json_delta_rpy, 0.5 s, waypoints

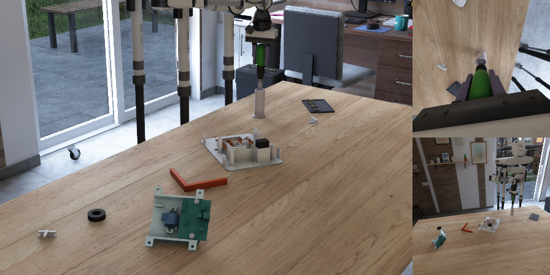R 503 -172 217, 0 0 -100, -96 -26 0, 34. Base. Camera 1671 -1985 779, -57 73 -37, 79 62 0

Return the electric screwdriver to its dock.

{"arm": {"position": {"x": 0.1, "y": 0.0, "z": -36.2}, "rotation": {"roll": 0.0, "pitch": -0.1, "yaw": 0.0}, "grip": 0.22}, "base": {"forward": 0.0, "left": -0.2, "turn_left": 0.0}}
